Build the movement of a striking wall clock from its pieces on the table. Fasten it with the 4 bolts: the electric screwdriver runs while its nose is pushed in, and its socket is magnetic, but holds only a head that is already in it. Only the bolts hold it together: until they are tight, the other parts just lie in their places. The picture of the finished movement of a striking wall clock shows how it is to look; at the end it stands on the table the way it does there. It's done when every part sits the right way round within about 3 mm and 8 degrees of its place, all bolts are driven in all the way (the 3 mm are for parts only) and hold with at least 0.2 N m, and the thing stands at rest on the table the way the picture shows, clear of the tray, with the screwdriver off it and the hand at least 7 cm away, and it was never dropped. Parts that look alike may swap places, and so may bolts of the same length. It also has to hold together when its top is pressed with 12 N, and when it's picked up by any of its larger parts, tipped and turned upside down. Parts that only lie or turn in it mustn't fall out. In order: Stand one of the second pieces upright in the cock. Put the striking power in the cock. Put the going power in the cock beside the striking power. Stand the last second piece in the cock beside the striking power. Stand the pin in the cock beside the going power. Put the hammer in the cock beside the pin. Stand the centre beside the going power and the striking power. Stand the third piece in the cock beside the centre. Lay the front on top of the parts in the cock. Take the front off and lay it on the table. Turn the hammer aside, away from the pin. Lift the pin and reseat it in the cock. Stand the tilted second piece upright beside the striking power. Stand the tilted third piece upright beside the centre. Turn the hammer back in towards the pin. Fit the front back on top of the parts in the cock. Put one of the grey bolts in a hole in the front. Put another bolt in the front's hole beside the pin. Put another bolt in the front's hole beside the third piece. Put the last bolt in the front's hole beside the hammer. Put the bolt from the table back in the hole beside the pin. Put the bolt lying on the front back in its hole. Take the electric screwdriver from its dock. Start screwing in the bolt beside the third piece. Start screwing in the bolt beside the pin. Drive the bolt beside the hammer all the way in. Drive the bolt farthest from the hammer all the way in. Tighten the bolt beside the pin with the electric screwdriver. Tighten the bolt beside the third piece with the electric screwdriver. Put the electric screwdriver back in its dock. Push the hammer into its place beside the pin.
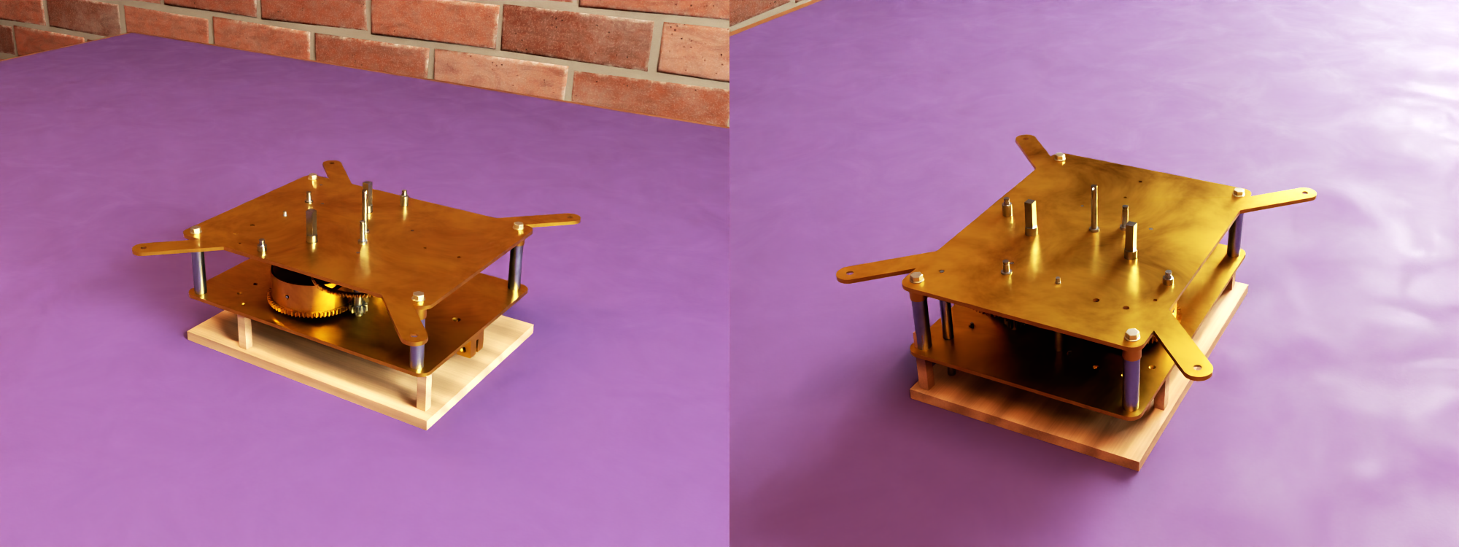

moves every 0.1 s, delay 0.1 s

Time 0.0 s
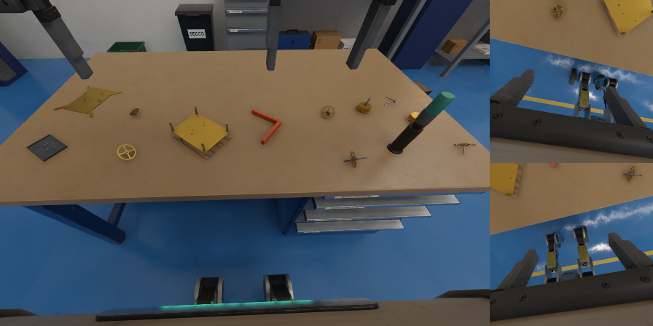C553 R525532318500600500600500503110e587509300 L423536318500600500600500504110e390481254 E498553

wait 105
E498499
E481495
E452487
E421479
E403474
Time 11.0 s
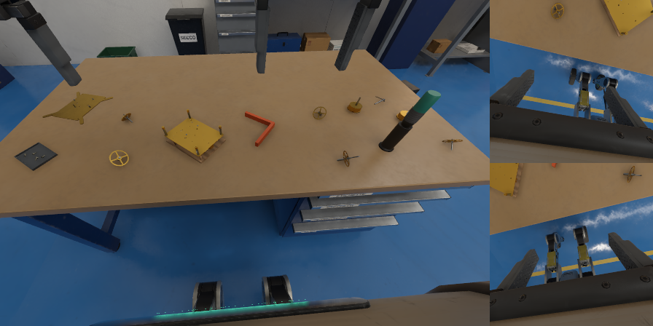C552 R518532319500600500599500510110e582509306 L417536312500600500599500511110e389482246 E494552

E405474
E429481
hold
hold
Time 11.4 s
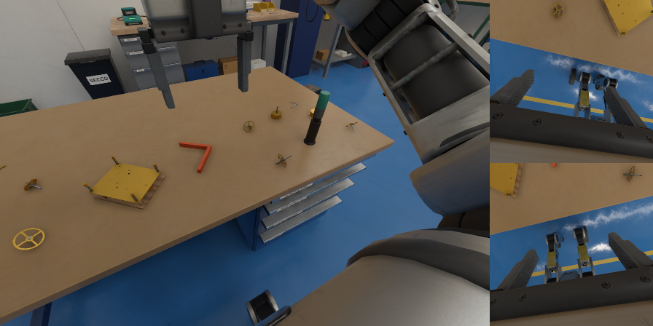C546 R483534317500600500588500548110e546511329 L392538272500600500588500548110e391484200 E471546

hold
hold
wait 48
L499500499
L497500496500499500500
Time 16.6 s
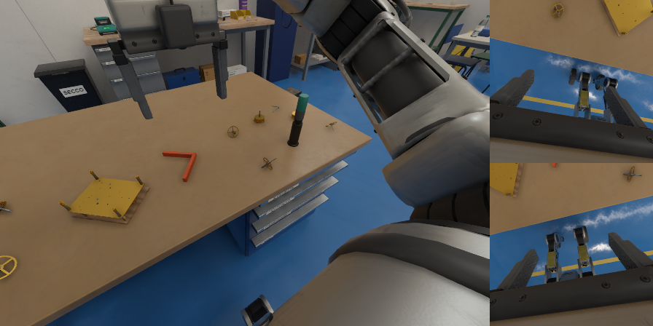C545 R478535316500600500585500553110e540512332 L390539266500600500585500553110e393484194 E468545

L494499493500497500500
L491499489500495501500
L488499485500494501500e502500487
L486499481500493500500
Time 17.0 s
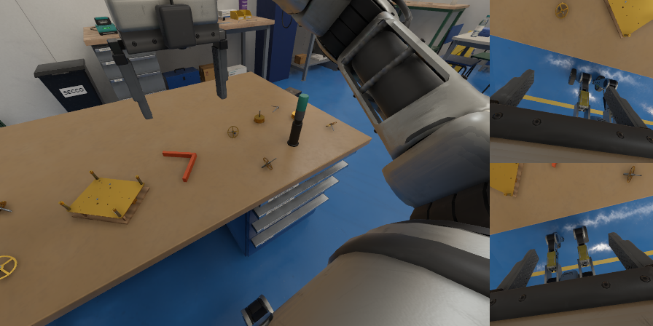C545 R478535316500600500585500553110e540512332 L387538263499600500582501557110e393485191 E468545

L485500478500492500500e502504481
L484502475500491500500
L484503472500490499500e502507477
L485505470499489498500
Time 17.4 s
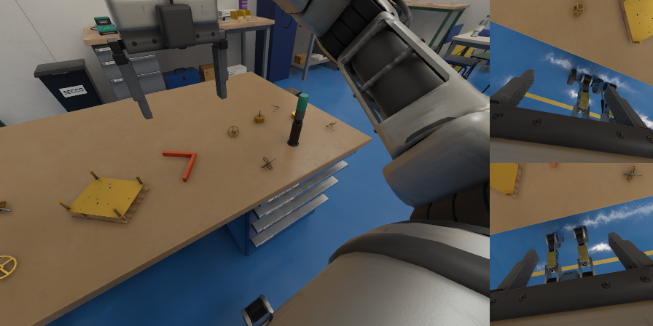C545 R478534316500600500585500553110e540512332 L380538253499600500575500566110e393487182 E468545

L486508469499489497500e501513475
L488512469500489496500e501516475
L492514470500490495500
L495518472500491495500e500523478
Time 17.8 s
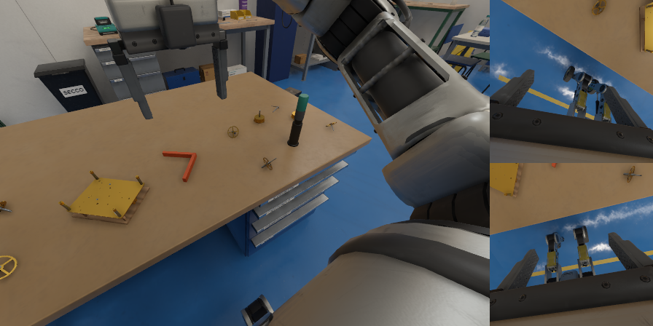C545 R478535316500600500585500553110e540512332 L374542240504600501563497578110e394493171 E468545

L498521476499492494500
L502523480499493492500
L505526485499495492500e495530487
L509527490499497492500e494532491
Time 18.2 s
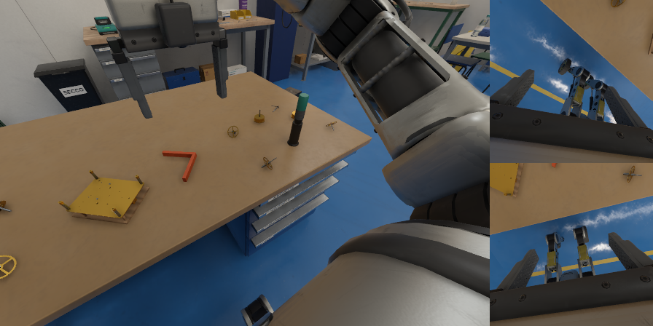C545 R478534316500600500585500553110e540511332 L374551229514599502552491585110e393504162 E468545

L511527496499499492500e493532496
L512525502500501493500e492532501
L510523510501503494500e491531507
L508521517502505496500
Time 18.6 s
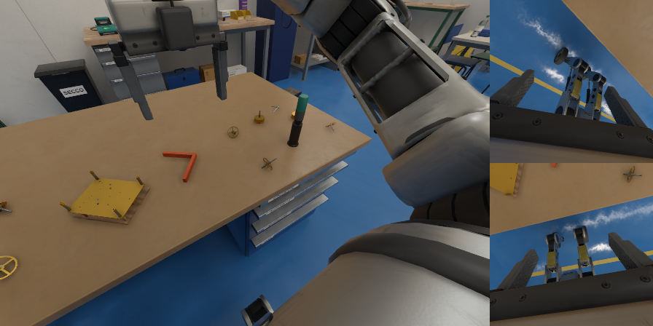C545 R478535316500600500585500553110e540512332 L378563227525597502549486586110e391519160 E468545

L506518522503506498500
L505514526504507501500e489523520
L506512529503508502500e489516523
Re500501500 L507509530503509503500e489510525
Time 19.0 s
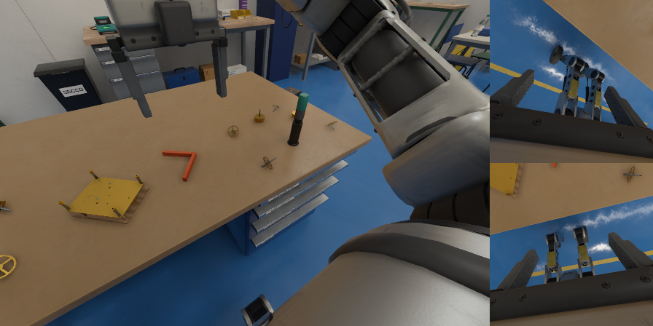C545 R478535316500600500585500553110e540512332 L381571236529596503556481581110e386531167 E468545

L506506530502510504500e489508526
L506500532502511505500
L506497532502510507500e491499530
L506499527501509507500e493495525
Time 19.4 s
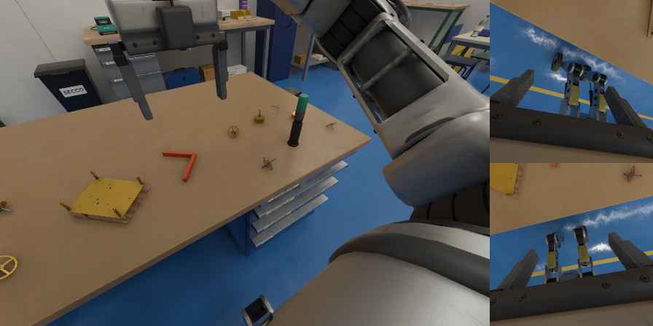C545 R478535316500600500585500553110e540512332 L384573249524597502568482571110e381535178 E468545

L505497523501508507500e494493523
L504496521501507507500
L503494519501507507500e497492520
L502494517500506507500
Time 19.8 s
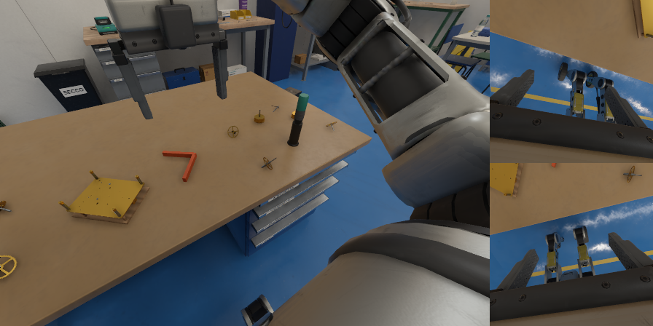C545 R478534316500600500585500553110e540512332 L386572260514599501578489562110e379533189 E468545

L502495514500505507500e498490515
L501496511500504506500
L500495509500503504500e499492509
L501497506500502503500
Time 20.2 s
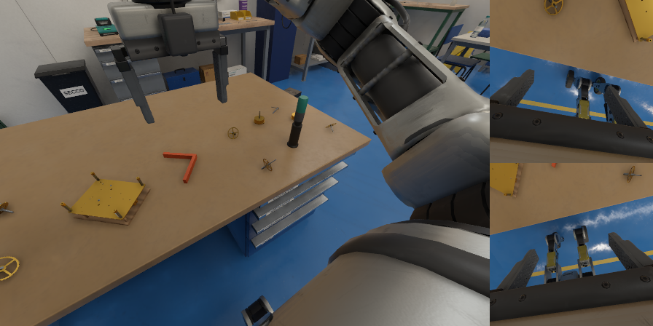C545 R478536316500600500585500553110e541513332 L386571266503600500583497556110e378531196 E468545

L500498504500502503500
hold
hold
hold
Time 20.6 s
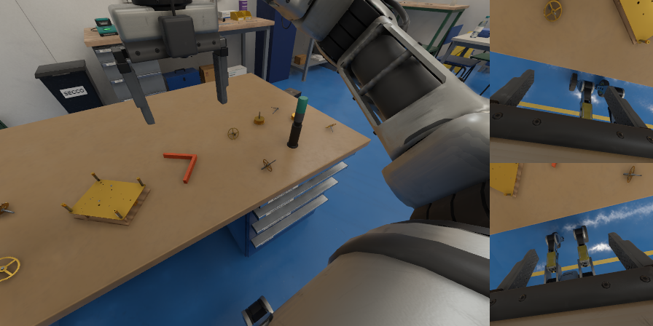C545 R478537316500600500585500553110e541513332 L386571268500600500585501553110e378530198 E468545

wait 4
R499500499
R498501497498500501500
R497501494496501503500
R495502492494501504500e503501500
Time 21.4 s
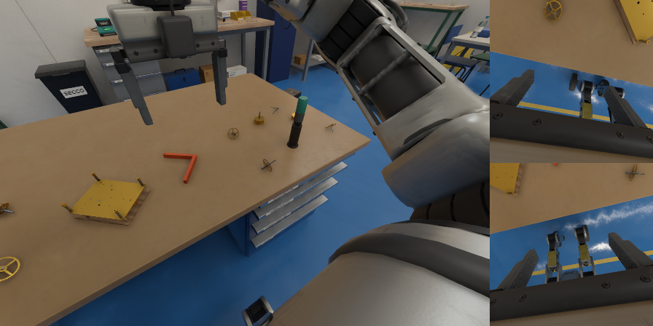C545 R477537315499600498585502553110e541513332 L386571268500600500585500553110e378530198 E468545

R493502488493501504500
R491501485491502506500e503501501
R489500481488503507500
R489499479486504508500e506503501
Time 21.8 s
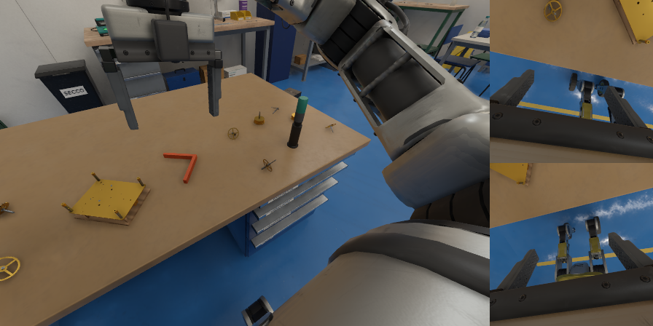C545 R474538309491599486586515549110e542515332 L386571268500600500585500553110e378531198 E468545

R487497476483505508500e507503500
R486493473481506509500e507503501
R485489472479507509500e507505501
R484485471477508509500e507505501
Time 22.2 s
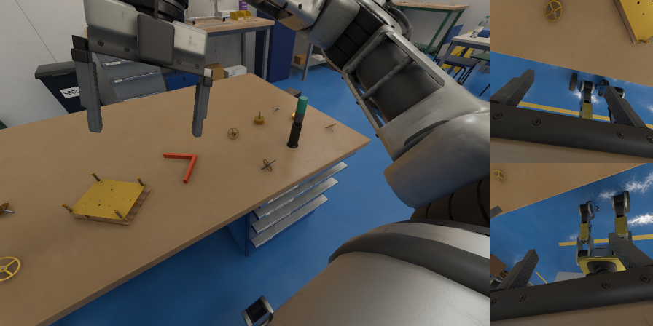C545 R468536298477590462586537535110e544516333 L386571268500600500585500553110e378531198 E468545

R483480472474509508500e507507501
R483473474472511508500e509506501 L500499501
R483469477470513507500e510507501
R483464481467514506500e511508501
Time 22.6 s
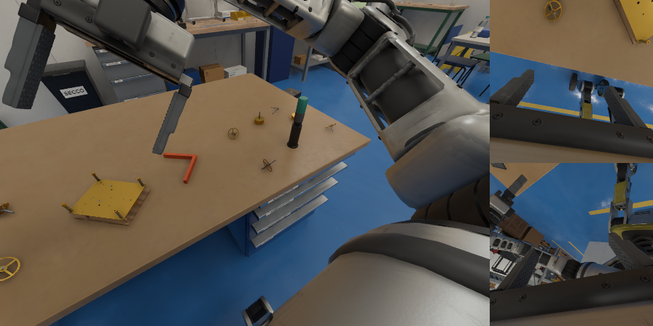C545 R460526286459565436583555503110e547518333 L386571268500600500585500553110e378530198 E468545

R483460488465515505500e511508500
R482457497463517504500e511508500
R482455506462518502500e511508500
R483455516460518500500e511508500
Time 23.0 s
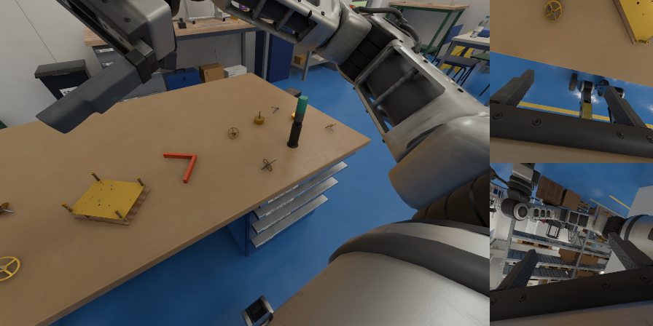C545 R452508282439523424575549455110e552521333 L386571268500600500585500553110e378530198 E468545

R483459527458519498500e512509499
R484464538457520497500 L500500500
R486471548455520495500e513508499
R489478557453520494500
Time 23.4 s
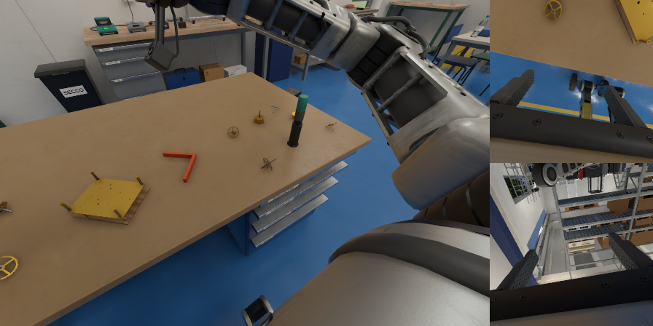C545 R445489296419483444556503417110e557523333 L387570268500600500585500553110e378530198 E468545

R492489564451521492500
R496499569448520490500
R502507570444518490500
R509515568440518491500e514499496
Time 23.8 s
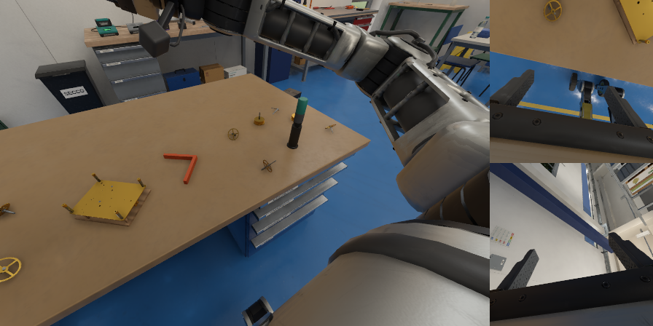C545 R443488324405470491527434430110e563527332 L387572268500600499585500553110e378530198 E468545

R515523564437518492500
R520529556435517495500e513495496
R525529545436517498500
R528532532439517500500e512493496
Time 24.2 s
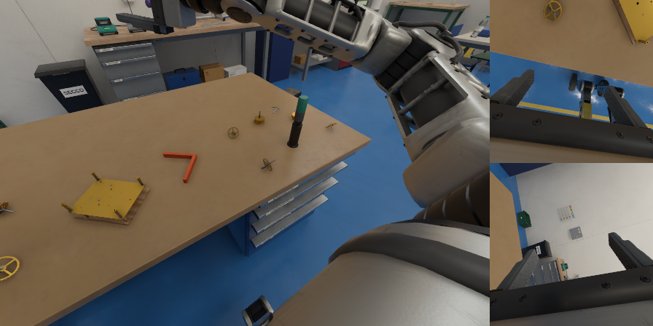C545 R450497350407494536511401512110e569525330 L387571268500600500585500553110e378531198 E468545

R528533522442517501500e511492495 Le500501499
R529532513446518502500
R530532506448520501500e509493495
R532532500451521499500
